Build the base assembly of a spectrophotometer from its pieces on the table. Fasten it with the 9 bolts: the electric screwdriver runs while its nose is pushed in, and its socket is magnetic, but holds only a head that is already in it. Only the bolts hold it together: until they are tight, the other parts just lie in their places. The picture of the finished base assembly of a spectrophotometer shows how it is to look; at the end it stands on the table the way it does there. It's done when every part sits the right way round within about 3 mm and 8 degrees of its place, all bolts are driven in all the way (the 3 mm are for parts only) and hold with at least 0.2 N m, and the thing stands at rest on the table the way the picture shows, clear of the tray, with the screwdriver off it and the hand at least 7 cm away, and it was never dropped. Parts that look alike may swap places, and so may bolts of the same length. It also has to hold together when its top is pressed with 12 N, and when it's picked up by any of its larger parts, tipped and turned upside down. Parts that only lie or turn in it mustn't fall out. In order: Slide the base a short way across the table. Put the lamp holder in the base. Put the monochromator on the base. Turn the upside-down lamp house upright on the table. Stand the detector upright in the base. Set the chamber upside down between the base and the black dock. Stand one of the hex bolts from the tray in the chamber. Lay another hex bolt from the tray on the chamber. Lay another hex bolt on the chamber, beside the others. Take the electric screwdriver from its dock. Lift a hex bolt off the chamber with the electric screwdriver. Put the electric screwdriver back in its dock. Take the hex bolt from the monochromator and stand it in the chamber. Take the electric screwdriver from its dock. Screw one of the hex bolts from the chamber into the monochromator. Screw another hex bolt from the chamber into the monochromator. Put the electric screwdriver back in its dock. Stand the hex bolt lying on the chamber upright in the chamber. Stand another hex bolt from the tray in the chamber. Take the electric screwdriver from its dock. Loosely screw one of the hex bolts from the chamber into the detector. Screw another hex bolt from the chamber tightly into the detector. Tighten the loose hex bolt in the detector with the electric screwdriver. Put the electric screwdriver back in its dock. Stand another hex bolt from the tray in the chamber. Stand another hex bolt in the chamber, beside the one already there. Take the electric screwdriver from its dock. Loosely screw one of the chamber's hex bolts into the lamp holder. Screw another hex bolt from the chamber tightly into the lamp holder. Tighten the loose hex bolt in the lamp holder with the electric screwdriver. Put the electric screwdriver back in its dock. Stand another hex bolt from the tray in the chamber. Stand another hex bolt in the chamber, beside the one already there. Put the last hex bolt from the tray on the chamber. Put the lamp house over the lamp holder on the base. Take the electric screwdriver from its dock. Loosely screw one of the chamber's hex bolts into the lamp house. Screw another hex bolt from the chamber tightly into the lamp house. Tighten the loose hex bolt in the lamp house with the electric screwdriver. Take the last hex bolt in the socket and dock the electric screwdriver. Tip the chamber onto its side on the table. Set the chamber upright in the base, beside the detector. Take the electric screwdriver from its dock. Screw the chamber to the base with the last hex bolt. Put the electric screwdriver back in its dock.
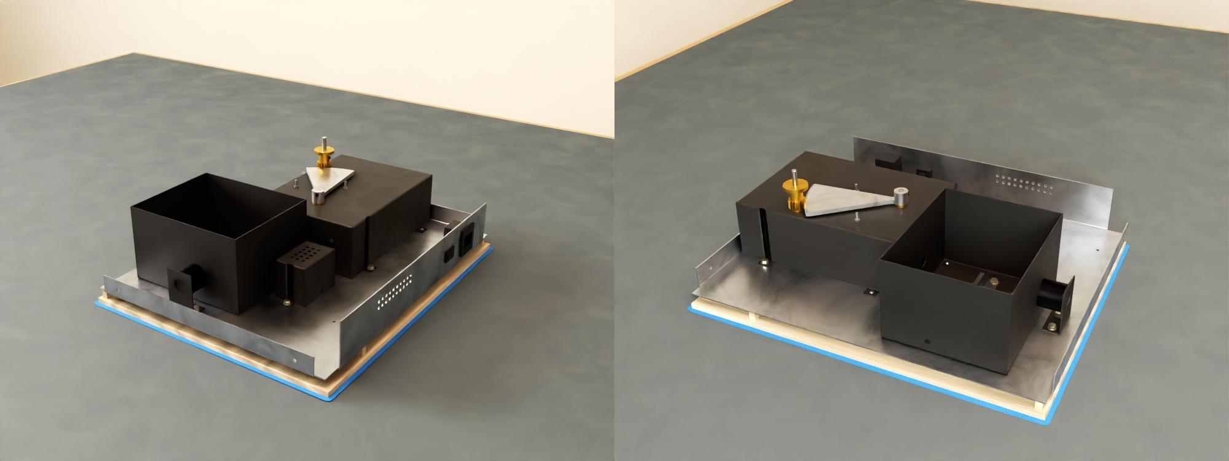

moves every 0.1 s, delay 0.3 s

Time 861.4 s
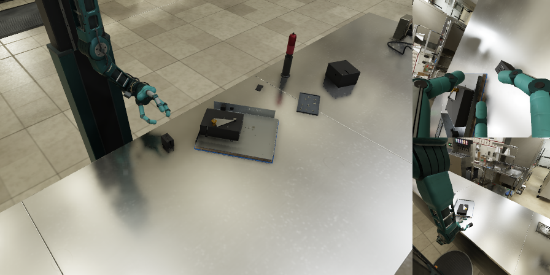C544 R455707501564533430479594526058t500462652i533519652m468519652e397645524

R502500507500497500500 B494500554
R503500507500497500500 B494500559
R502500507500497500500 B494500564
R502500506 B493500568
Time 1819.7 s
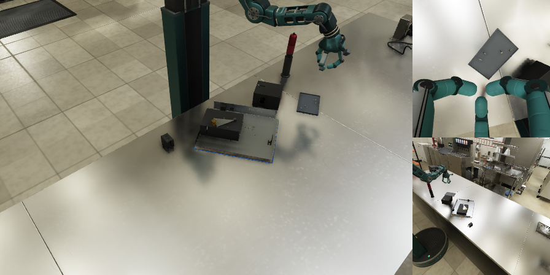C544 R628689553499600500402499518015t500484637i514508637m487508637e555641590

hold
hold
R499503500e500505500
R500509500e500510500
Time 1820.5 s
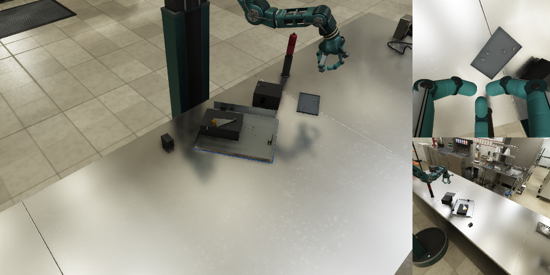C544 R629693553500600500402500519015t500484637i514508637m487508637e555644589

R500533500e501536500
R500534500e502540500
R501533500e503544499
R501531500e503546499
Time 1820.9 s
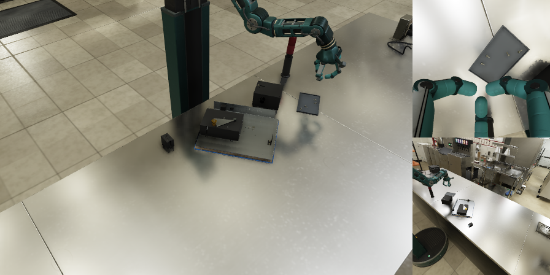C544 R628706553500600500402500519015t500484637i514508637m487508637e555655590

R501527500500500501500e504546498
R501523499e504544498
R501517499e504540497
R500510499e504533497
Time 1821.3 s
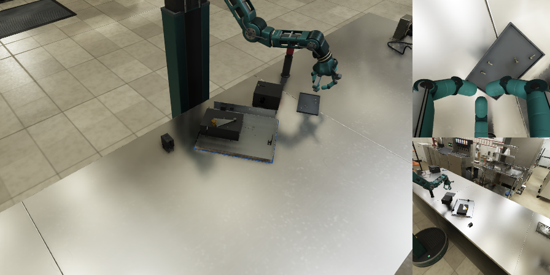C544 R629719553501600500402501519015t500484637i514508637m487508637e554665590

Re504524498
hold
hold
hold
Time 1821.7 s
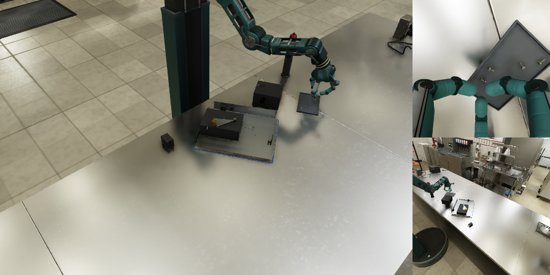C544 R628725553500600500402500519015t500484637i514508637m487508637e555675590

hold
hold
hold
R500501500
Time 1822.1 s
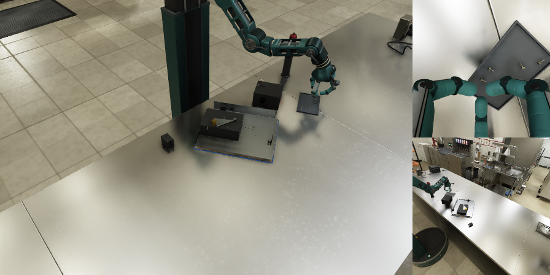C544 R629724552500600500402500519015t500484637i514508637m487508637e555675590

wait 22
Rt500502500i499499500m501499500
R500504500t500502498i497498498m502499498
R500510500t500503498i496498497m504498497
R500514500500501500500t500501500i499500500m501500500
R500515500t500500501
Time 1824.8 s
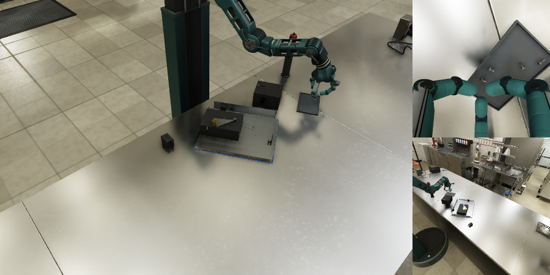C544 R629725552500600500402500519014t500485637i514508637m487508637e555675590

R500513500
R500509500
R500505500
R500503500
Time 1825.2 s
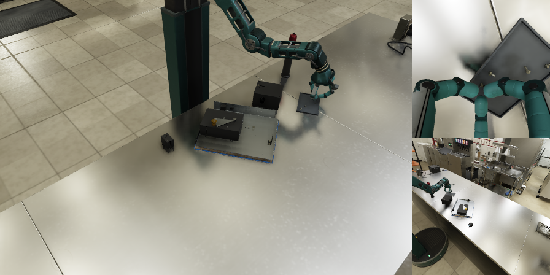C544 R628730552500600500402500520010t500486636i512507636m488507636e555676590

R500502500
hold
hold
Rt500503500i497498500m503498500
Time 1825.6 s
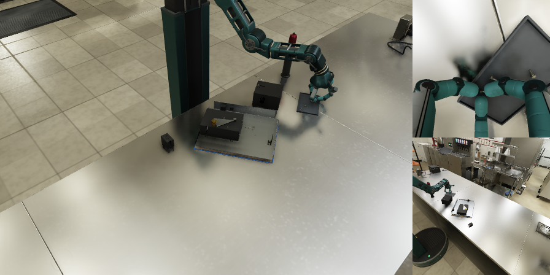C544 R629733552500600500402500520011t500486636i512507636m488507636e555676590

Rt500501499i498499499m502499499
Rt500502499i496498498m503498498
Rt500502499i497498498m503498498
hold
hold
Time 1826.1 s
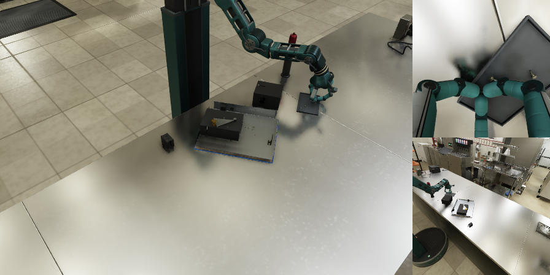C544 R628733552500600500402500520006t500488635i510506636m490506635e555676590

Rt500501500
Rt500501500i498499500m501499500
hold
Ri498499499
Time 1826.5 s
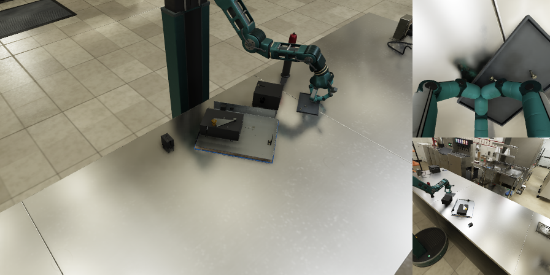C544 R628733552500600500402500520002t500490635i508505635m492504634e555676590

Rt500499501i501501501m499501501
R498500500t500500501
R496500500
R496500500m500500501
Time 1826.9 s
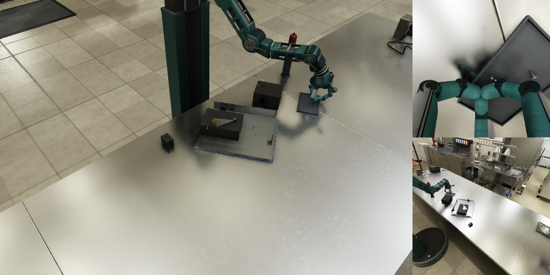C544 R628733552500600500402500520001t500490635i507504635m493504635e555676590

R496501500m500500501
R496501500
R496501500
R496501500
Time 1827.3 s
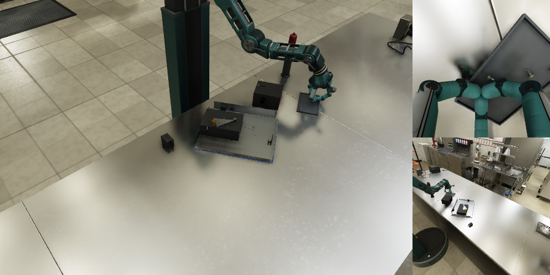C544 R627733553500600500402500520003t500490636i508505636m492505636e553677590

R496502500t500496500i504502500m496502500
R497503500t500495500i505503500m495503500
R499503500t500495500i505503501
R500502500t500498500i502501500m498501500
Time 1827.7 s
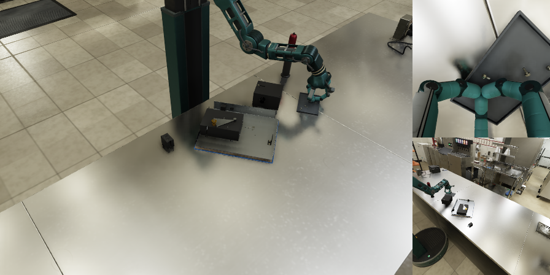C544 R625733553500600500402500520004t500489636i509505636m491505636e552678591

Ri500500501m499501501
Rt500499501i500500501
hold
hold
